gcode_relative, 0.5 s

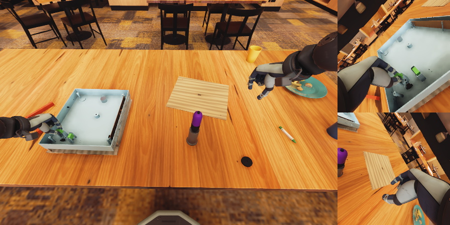R 473 -267 263, 0 0 -100, 97 26 0, 20, tips 13 16 105, 13 62 106, 6 37 62, -8 34 55. L 448 431 82, 5 -17 -98, -100 3 -6, 0, tips 13 -31 105, 13 -48 106, 6 -38 53, -8 -36 47. Base. Head 0 50. Camera 130 1 571, 64 0 -77, 0 -100 0

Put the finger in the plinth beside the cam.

T1 G91 G1 X0.0 Y0.0 Z0.0 A0.0 B0.0 C0.0 S20.3
T2 G91 G1 X0.0 Y0.4 Z-3.5 A1.5 B0.1 C0.0 S0.5
